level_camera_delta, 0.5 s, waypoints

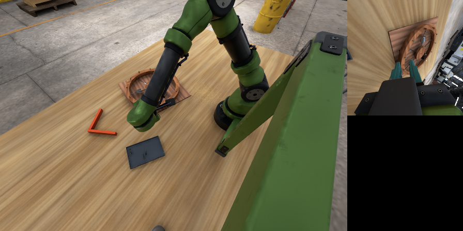R -102 427 322, -9 72 69, -54 -62 57, 24. Camera 534, 0 83 55, 100 0 0

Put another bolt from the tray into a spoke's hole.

R492507419512447459500
